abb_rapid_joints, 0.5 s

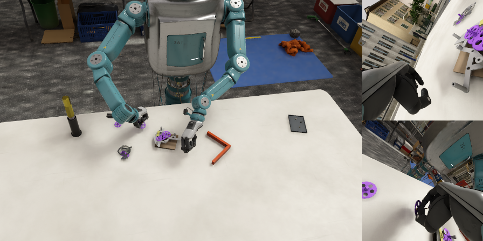R joints 66 43 -68 67 109 -97 -123, 451 -268 790, -3 15 -99, -78 62 11, 0, tips 18 39 106, 20 52 108, 6 44 67. L joints 67 -1 -78 56 8 -35 36, 659 -83 803, 46 2 -89, -67 66 -33, 4, tips 18 -33 106, 18 -61 108, 7 -43 74. Torso joints 262. Base. Camera 1462 -324 1876, -67 16 -72, 20 98 4
T_ROB_R: MoveAbsJ [66.0,42.8,-68.3,67.2,108.7,-97.4,-122.7], vmax, fine, tool0;
T_ROB_R: g_MoveTo 0.0;
T_ROB_R: Set_thumb [18.0,38.9,106.2];
T_ROB_R: Set_index [19.6,51.7,108.3];
T_ROB_R: Set_middle [6.3,44.3,66.9];
T_ROB_L: MoveAbsJ [66.7,-1.0,-77.8,56.2,8.1,-35.5,36.2], vmax, fine, tool0;
T_ROB_L: g_MoveTo 3.9;
T_ROB_L: Set_thumb [17.7,-33.1,106.2];
T_ROB_L: Set_index [18.3,-60.8,107.7];
T_ROB_L: Set_middle [6.5,-43.3,73.8];
Set_torso [261.8];
Set_base [0.0,0.0,0.0];

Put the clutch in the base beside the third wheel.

T_ROB_R: MoveAbsJ [67.5,46.0,-63.0,76.8,112.7,-87.1,-114.9], vmax, fine, tool0;
T_ROB_R: Set_thumb [18.6,41.5,104.6];
T_ROB_R: Set_index [20.0,48.5,105.7];
T_ROB_R: Set_middle [6.2,44.3,67.0];
T_ROB_L: MoveAbsJ [66.8,-0.9,-77.8,56.4,8.2,-35.6,36.1], vmax, fine, tool0;
T_ROB_L: g_MoveTo 4.1;
T_ROB_L: Set_thumb [17.7,-33.6,106.3];
T_ROB_L: Set_index [18.2,-60.6,107.7];
T_ROB_L: Set_middle [5.7,-43.3,73.2];
Set_base [0.0,-0.1,0.0];
